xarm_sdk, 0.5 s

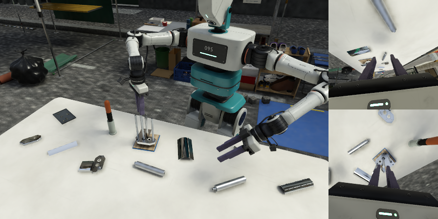R 536 -133 230, 0 0 -100, -37 -93 -1, 21. L 473 293 157, 44 -60 -66, 84 54 7, 54. Base. Camera 1147 567 887, -61 -54 -58, -65 76 -2
right.set_servo_cartesian([535.7, -132.9, 230.2, -179.6, -0.2, -21.9])
right.set_gripper_position(143)
left.set_servo_cartesian([472.9, 292.8, 157.0, 174.3, 48.2, 118.6])
left.set_gripper_position(359)
base.move(0.0, 0.0, 0.0)

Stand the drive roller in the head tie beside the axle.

right.set_servo_cartesian([536.0, -132.8, 230.0, -179.7, -0.2, -21.9])
left.set_servo_cartesian([456.8, 342.9, 144.8, 179.8, 32.9, 135.0])
